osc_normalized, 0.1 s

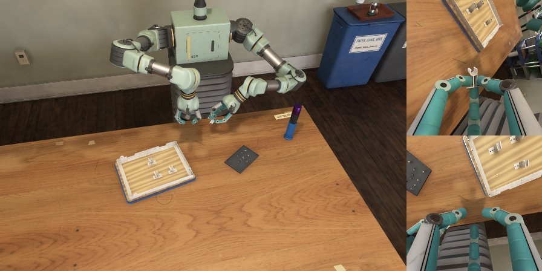R 484 -137 208, -9 1 -100, -66 -75 5, 34, tips 0 -24 147, 22 13 146, -22 13 147. L 411 -6 123, 8 -76 -65, 5 -65 76, 7, tips 0 13 145, 10 -6 145, -9 -5 144. Base. Camera 1466 -283 1165, -67 15 -73, 20 98 2

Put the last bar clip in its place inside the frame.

[-0.014, 0.047, 0.006, 0.013, -0.012, 0.231, 0.55, 0.000, 0.000, 0.000, 0.000, 0.000, 0.000, 0.000, 0.000, 0.000, 0.011, 0.005, 0.010, -0.056, -0.087, -0.048, 1.00, 0.000, 0.000, 0.000, 0.000, 0.000, 0.000, 0.000, 0.000, 0.000, 0.000, 0.000, 0.000]
